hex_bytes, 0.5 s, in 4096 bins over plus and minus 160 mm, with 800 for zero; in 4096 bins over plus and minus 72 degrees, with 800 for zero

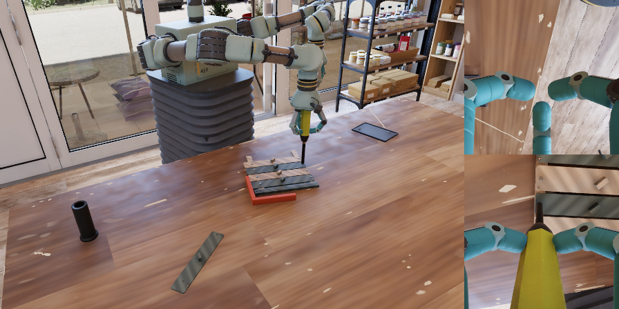R 209 521 1041, -1 100 -1, -95 -1 30, 25, tips 0 -22 132, 18 9 131, -15 11 130. L 301 481 1371, 0 100 -1, -94 0 35, 15, tips 0 15 132, 13 -8 133, -14 -8 133. Base. Camera 654, -2 49 87, 100 5 0

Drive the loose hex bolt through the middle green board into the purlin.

7FD80486D800800800EE28008008007D88147ED80E7F97FA7FD8047FE800800800E51800800800800800800800800800800800800
